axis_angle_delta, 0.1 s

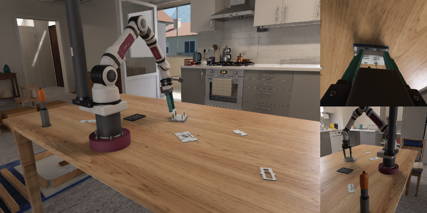R 436 -6 58, 8 -15 -98, 93 38 1, 50. Camera -507 -701 372, 74 62 -25, 63 -77 -3

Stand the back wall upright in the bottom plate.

position: 0.0 0.0 0.3; rotation: 0.36 -0.93 -0.06 2.7; gripper: 4.2
